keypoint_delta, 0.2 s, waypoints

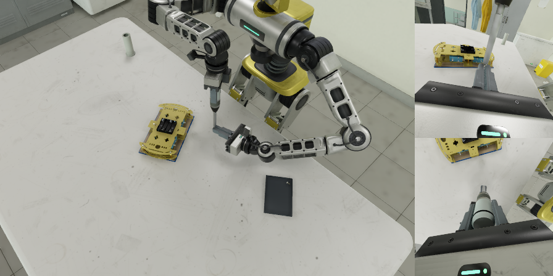R 20 793 765, 0 100 0, 28 0 96, 35. L 26 973 761, -82 10 57, 57 0 82, 2. Base. Camera 1822, -1 80 60, 100 1 0

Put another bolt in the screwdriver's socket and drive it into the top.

R500505501500500510495501490 L500498500502497505497496497 B500500500
